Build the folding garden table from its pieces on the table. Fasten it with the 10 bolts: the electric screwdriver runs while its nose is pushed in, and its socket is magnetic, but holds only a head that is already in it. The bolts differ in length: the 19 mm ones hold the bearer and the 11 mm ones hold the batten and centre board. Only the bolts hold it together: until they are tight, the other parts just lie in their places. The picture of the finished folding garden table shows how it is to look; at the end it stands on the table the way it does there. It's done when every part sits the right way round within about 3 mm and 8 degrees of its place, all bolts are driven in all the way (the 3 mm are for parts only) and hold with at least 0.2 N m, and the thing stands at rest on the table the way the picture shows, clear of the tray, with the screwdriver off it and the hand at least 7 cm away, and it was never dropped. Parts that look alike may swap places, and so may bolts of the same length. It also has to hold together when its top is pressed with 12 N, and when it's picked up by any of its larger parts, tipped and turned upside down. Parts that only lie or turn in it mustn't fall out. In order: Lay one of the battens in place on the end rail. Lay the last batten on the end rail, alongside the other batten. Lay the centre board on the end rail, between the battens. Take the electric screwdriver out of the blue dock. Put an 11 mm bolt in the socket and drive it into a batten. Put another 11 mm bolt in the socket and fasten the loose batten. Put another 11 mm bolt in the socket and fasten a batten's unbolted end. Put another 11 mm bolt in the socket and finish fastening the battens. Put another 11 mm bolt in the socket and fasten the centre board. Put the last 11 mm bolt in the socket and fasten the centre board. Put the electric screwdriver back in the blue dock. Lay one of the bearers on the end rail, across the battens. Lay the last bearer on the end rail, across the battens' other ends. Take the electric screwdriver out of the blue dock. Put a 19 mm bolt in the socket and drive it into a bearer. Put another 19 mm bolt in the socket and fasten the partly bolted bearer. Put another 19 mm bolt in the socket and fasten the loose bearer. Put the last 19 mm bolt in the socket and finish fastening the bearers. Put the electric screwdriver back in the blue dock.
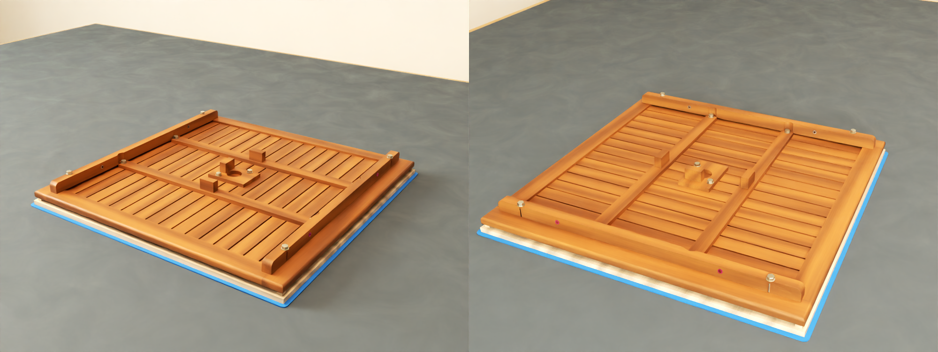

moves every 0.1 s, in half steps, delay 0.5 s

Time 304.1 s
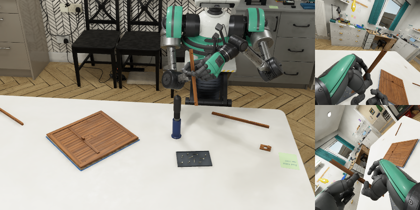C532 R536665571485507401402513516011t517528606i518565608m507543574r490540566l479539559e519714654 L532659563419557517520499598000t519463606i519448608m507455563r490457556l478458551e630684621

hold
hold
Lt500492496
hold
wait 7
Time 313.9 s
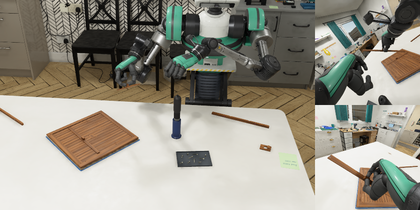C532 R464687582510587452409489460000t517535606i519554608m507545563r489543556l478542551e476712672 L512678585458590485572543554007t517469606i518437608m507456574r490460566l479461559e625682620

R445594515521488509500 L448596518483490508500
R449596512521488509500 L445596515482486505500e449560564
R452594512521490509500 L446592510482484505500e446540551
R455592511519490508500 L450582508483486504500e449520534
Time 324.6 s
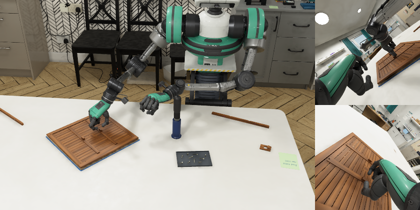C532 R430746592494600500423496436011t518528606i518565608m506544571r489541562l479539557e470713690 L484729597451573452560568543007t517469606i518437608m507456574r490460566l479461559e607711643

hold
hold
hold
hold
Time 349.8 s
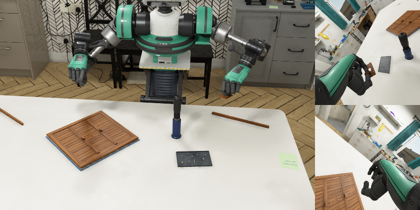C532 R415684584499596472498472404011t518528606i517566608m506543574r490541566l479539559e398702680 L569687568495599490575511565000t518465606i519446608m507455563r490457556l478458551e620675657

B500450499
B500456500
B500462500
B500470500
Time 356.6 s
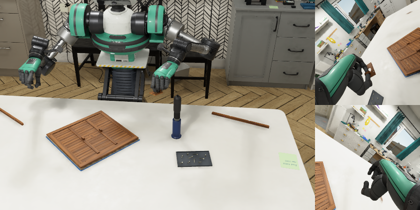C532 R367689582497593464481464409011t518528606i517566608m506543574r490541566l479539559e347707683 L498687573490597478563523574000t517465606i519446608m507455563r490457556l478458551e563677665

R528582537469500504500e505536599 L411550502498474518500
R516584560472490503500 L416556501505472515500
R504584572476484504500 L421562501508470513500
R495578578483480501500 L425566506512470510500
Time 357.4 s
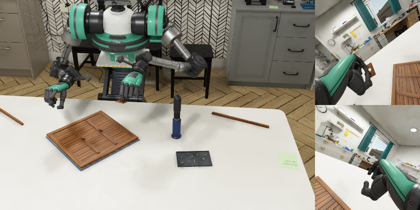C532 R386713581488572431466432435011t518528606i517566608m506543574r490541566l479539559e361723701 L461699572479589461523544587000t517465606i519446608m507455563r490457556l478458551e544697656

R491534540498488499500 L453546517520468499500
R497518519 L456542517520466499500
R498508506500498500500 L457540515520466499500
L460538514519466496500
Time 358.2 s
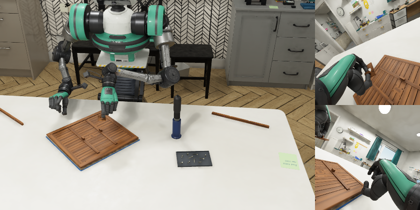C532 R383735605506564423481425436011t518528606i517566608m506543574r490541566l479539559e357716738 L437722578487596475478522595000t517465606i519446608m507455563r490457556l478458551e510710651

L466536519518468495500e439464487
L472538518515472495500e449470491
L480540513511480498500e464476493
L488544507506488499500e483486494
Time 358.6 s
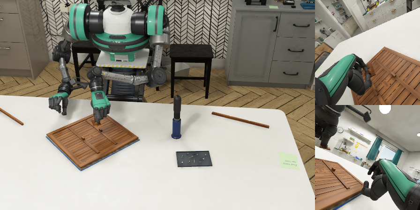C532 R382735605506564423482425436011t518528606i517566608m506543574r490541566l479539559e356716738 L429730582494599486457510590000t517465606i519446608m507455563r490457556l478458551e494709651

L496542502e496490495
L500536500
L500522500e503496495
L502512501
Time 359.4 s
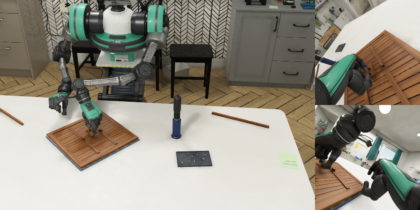C532 R382735605506564423482425436011t518528606i517566608m506543574r490541566l479539559e356716738 L421746587500600500434500575000t517465606i519446608m507455563r490457556l478458551e479700647

hold
hold
hold
hold
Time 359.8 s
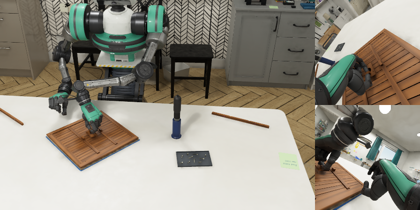C532 R382735605506564423482425436011t518528606i517566608m506543574r490541566l479539559e356716738 L421747587500600500434500575000t517465606i519446608m507455563r490457556l478458551e480700647

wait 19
L500500500e502494494
L500502500498500499500t501495498
L500502500496498500500e505492492
L500504500
L500504500497500501500e505492492
L500504500
L500504500e503492492
L500504500
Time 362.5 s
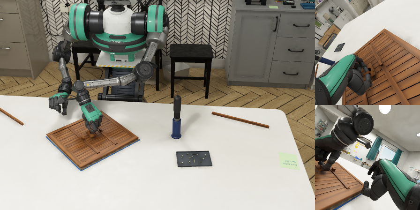C532 R382735605506564423482425436011t518528606i517566608m506543574r490541566l479539559e356716738 L421747587500600500434500575000t517465606i519446608m507455563r490457556l478458551e480699646

L500502500e503490492
L500502500
Le503490492
L502502501
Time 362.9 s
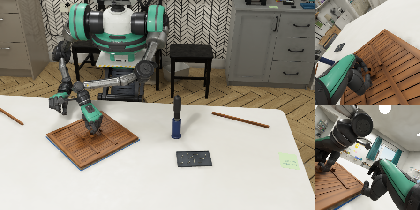C532 R382735605506564423482425436011t518528606i517566608m506543574r490541566l479539559e356716738 L421748587500600497433502575000t518465606i519446608m507455563r490457556l478458551e481698645

L503502499e504490491
hold
L502500501e503488492
L499500502
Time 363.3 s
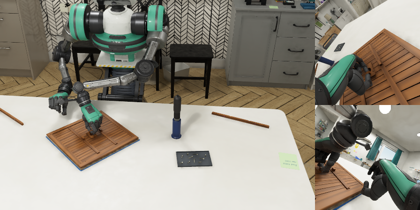C532 R382735605506564423482425436011t518528606i517566608m506543574r490541566l479539559e356716738 L421749587500600497433502575000t518465606i519446608m507455563r490457556l478458551e481697644

L497498501e497488493
hold
L498500499e498488492
hold
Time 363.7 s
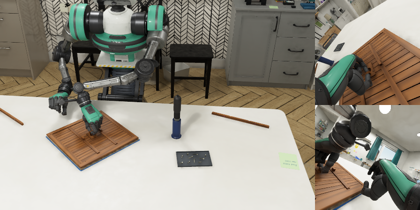C532 R382735605506564423482425436011t518528606i517566608m506543574r490541566l479539559e356716738 L421750586500600497433502575000t518465606i519446608m507455563r490457556l478458551e482695642

L502500497e503488492
L503500499
Le503488492
hold
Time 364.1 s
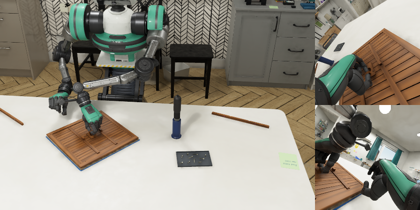C532 R382735605506564423482425436011t518528606i517566608m506543574r490541566l479539559e356716738 L421750587500600497433502575000t518465606i519446608m507455563r490457556l478458551e482693641

Le500488493
L501502503
Le499488494
hold
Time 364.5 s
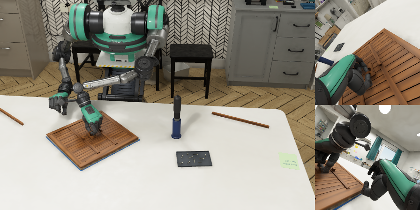C532 R382735605506564423482425436011t518528606i517566608m506543574r490541566l479539559e356716738 L421750586500600497433502575000t518465606i519446608m507455563r490457556l478458551e482691640

hold
hold
hold
hold
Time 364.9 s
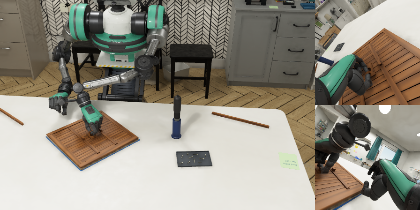C532 R382735605506564423482425436011t518528606i517566608m506543574r490541566l479539559e356716738 L421750586500600497433502575000t518465606i519446608m507455563r490457556l478458551e483689639

hold
hold
hold
hold
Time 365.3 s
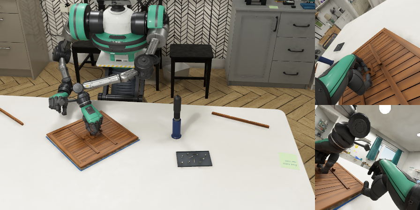C532 R382735605506564423482425436011t518528606i517566608m506543574r490541566l479539559e356716738 L421750587500600497433502575000t518465606i519446608m507455563r490457556l478458551e483688639

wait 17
L499498502
hold
L499496502
hold
L500498500
hold
L503500499
L502500501
hold
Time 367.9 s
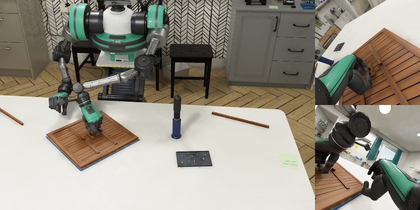C532 R382735605506564423482425436011t518528606i517566608m506543574r490541566l479539559e356716738 L421750587500600497433502575000t518465606i519446608m507455563r490457556l478458551e483688639

L497500501
hold
L499498497
hold
L504500498
hold
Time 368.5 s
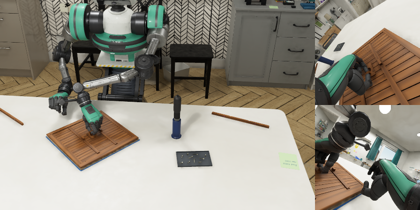C532 R382735605506564423482425436011t518528606i517566608m506543574r490541566l479539559e356716738 L421750587500600497433502575000t518465606i519446608m507455563r490457556l478458551e483688638

L503500502
hold
hold
L499500502
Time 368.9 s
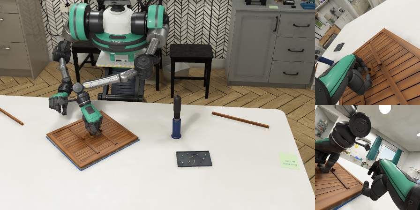C532 R382735605506564423482425436011t518528606i517566608m506543574r490541566l479539559e356716738 L421750587500600497433502575000t518465606i519446608m507455563r490457556l478458551e482688639

hold
L498500499
hold
L500500500
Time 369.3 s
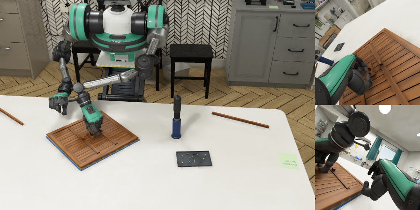C532 R382735605506564423482425436011t518528606i517566608m506543574r490541566l479539559e356716738 L422750587500600497433502575000t518465606i519446608m507455563r490457556l478458551e483688638

hold
hold
hold
hold
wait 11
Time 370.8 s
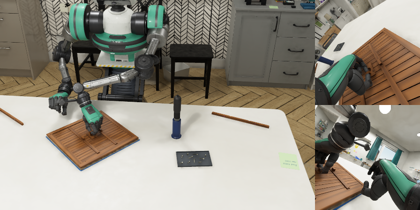C532 R382735605506564423482425436011t518528606i517566608m506543574r490541566l479539559e356716738 L421750587500600497433502575000t518465606i519446608m507455563r490457556l478458551e483688639

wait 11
L500498500
L500496500
L500492500
L500490500
L500488500
L500490500
L500492500
L500494500
hold
hold
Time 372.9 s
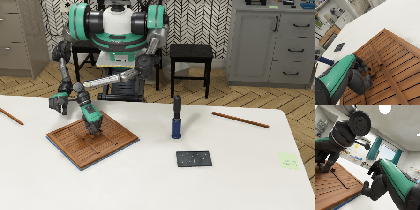C532 R382735605506564423482425436011t518528606i517566608m506543574r490541566l479539559e356716738 L421749587500600497433502575000t518465606i519446608m507455563r490457556l478458551e483688638

hold
hold
hold
hold
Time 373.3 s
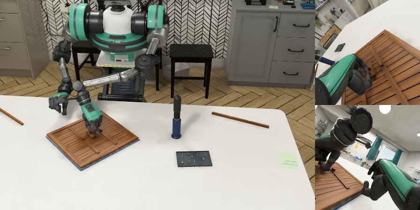C532 R382735605506564423482425436011t518528606i517566608m506543574r490541566l479539559e356716738 L421747587500600497433502575000t518465606i519446608m507455563r490457556l478458551e483687638

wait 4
Lt500494497i501505498
hold
hold
Li501505497
hold
hold
Lt501495498
hold
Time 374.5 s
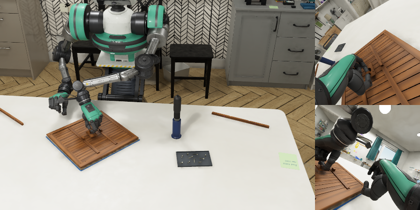C532 R382735605506564423482425436011t518528606i517566608m506543574r490541566l479539559e356716738 L421747587500600497433502575000t517465606i519446608m507455563r490457556l478458551e483687638

hold
hold
hold
hold
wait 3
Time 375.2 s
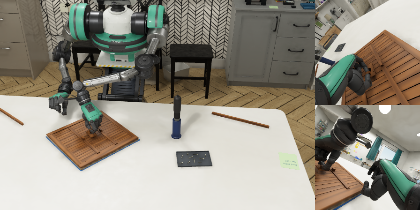C532 R382735605506564423482425436011t518528606i517566608m506543574r490541566l479539559e356716738 L421747587500600497433502575000t517464606i519446608m507455563r490457556l478458551e483687638

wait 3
L500500500
L500502500499500497500
hold
L502502501498502496500
L500504500
L500506500499500497500
L499506502
L502506501
L500504500
L500502500
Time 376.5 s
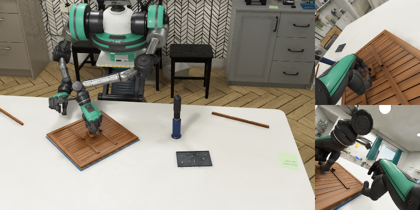C532 R382735605506564423482425436011t518528606i517566608m506543574r490541566l479539559e356716738 L421748587502600497433503575000t517464606i519446608m507455563r490457556l478458551e483687638

L499502502
hold
hold
L503500499
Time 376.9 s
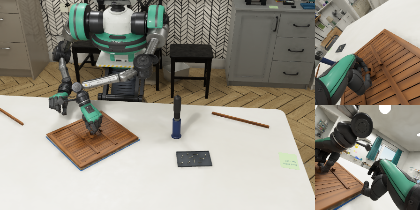C532 R382735605506564423482425436011t518528606i517566608m506543574r490541566l479539559e356716738 L421749587503600497434505575000t517464606i519446608m507455563r490457556l478458551e482688639

hold
L502500501
hold
L499500502
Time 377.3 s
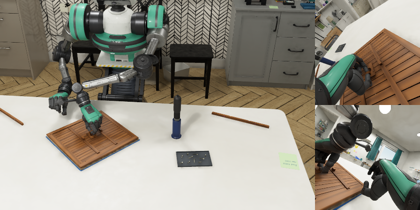C532 R382735605506564423482425436011t518528606i517566608m506543574r490541566l479539559e356716738 L421750587503600497434505575000t517464606i519446608m507455563r490457556l478458551e481688639

L497500501
hold
L498500499t501495498
L501500498
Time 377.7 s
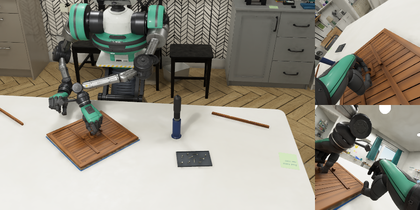C532 R382735605506564423482425436011t518528606i517566608m506543574r490541566l479539559e356716738 L422750587503600497434505575000t517464606i519446608m507455563r490457556l478458551e482688639

L503502499
hold
L502502501
hold
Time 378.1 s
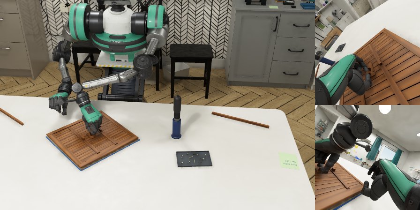C532 R382735605506564423482425436011t518528606i517566608m506543574r490541566l479539559e356716738 L421750587503600497434505575000t517464606i519446608m507455563r490457556l478458551e481688639

L499502502
hold
hold
hold
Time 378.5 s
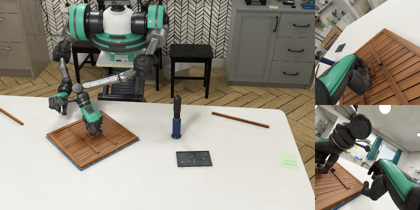C532 R382735605506564423482425436011t518528606i517566608m506543574r490541566l479539559e356716738 L422750587503600497434505575000t517464606i519446608m507455563r490457556l478458551e482688639

hold
hold
hold
hold
hold
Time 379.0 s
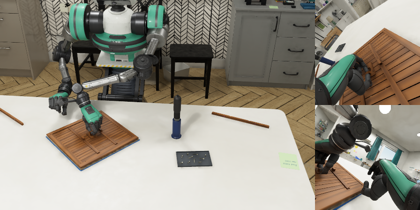C532 R382735605506564423482425436011t518528606i517566608m506543574r490541566l479539559e356716738 L421750587503600497434505575000t517465606i519446608m507455563r490457556l478458551e481688639

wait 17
Lt502495498
hold
hold
L502498501
L503498499
hold
hold
hold
hold
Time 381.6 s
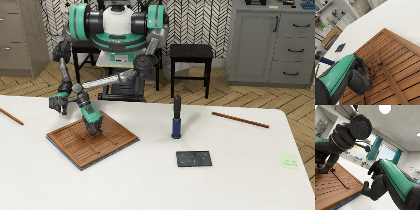C532 R382735605506564423482425436011t518528606i517566608m506543574r490541566l479539559e356716738 L421750587503600497434505575000t518465606i519446608m507455563r490457556l478458551e481688639

L498500499
Lt500495497
L501500498
L503500499
L503500502
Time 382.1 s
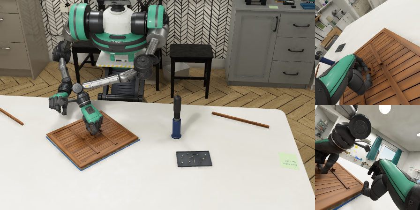C532 R382735605506564423482425436011t518528606i517566608m506543574r490541566l479539559e356716738 L422750587503600497434505575000t518465606i519446608m507455563r490457556l478458551e482688639

hold
L501500503
L498500503
L496500502
